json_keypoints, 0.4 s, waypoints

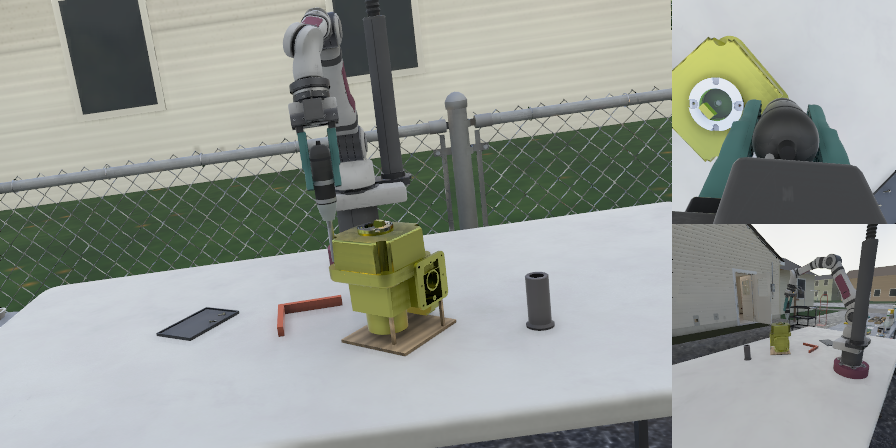R 502 -58 1056, 30 1 -95, 3 -100 0, 35. Camera 1689 -28 1258, -97 -2 -23, 2 99 -14
{"arm": {"points": [466.0, -59.0, 1170.8, 500.9, -30.3, 1056.2, 502.7, -85.7, 1056.3]}}

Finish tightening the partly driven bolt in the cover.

{"arm": {"points": [468.2, -57.5, 1171.8, 503.3, -34.1, 1057.2, 504.7, -79.5, 1057.4]}}
